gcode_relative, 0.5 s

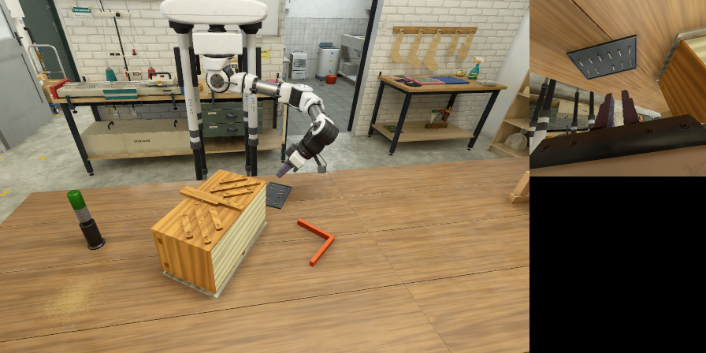R 676 190 878, -29 -53 -80, 87 -50 1, 15. Base. Camera 1471 -6 1380, -83 14 -54, 16 99 2

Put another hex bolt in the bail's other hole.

G91 G1 X-18.7 Y17.7 Z-78.4 A-8.1 B4.8 C-0.4 S15.2
